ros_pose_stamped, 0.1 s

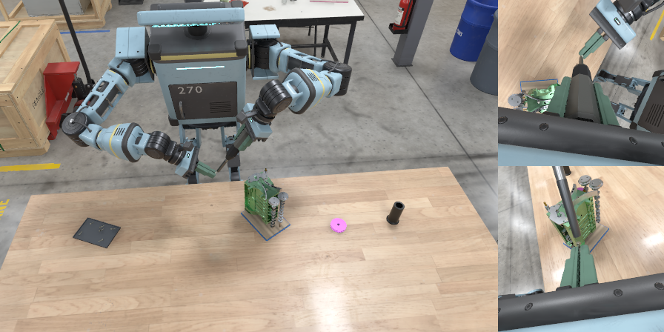R 456 19 246, 14 80 -58, 98 -18 -1, 2. L 475 120 401, -9 -49 -87, -93 -28 25, 31. Base. Camera 1338 77 1191, -69 6 -72, 9 100 0
right_pose: {position: {x: 0.4563, y: 0.0188, z: 0.2462}, orientation: {x: -0.683, y: -0.569, z: -0.350, w: 0.296}}
right_gripper: {position: 0.0017}
left_pose: {position: {x: 0.4752, y: 0.1205, z: 0.4009}, orientation: {x: 0.792, y: -0.554, z: 0.107, w: 0.233}}
left_gripper: {position: 0.0307}
base: {forward: 0.0000, left: 0.0000, turn_left: 0.000}

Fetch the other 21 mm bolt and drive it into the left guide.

right_pose: {position: {x: 0.4578, y: 0.0250, z: 0.2502}, orientation: {x: -0.682, y: -0.569, z: -0.350, w: 0.296}}
right_gripper: {position: 0.0000}
left_pose: {position: {x: 0.4751, y: 0.1206, z: 0.4019}, orientation: {x: 0.792, y: -0.554, z: 0.108, w: 0.234}}
left_gripper: {position: 0.0000}
base: {forward: -0.0001, left: 0.0000, turn_left: 0.000}
